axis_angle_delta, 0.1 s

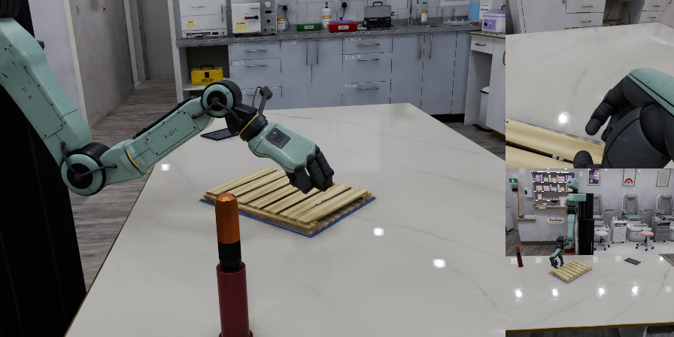R 501 516 73, -7 47 -88, 98 19 3, 13, tips 22 36 138, 23 81 144, 7 53 103, -13 49 79. Base. Camera 1287 -96 445, -82 48 -32, 52 85 -5

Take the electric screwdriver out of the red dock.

position: 0.0 0.0 0.0; gripper: 9.9; thumb: 0.0 -4.4 1.0; index: 0.4 4.1 0.6; middle: -0.1 6.1 4.8; ring: 0.0 0.0 0.0
base: 0.0 0.0 0.0
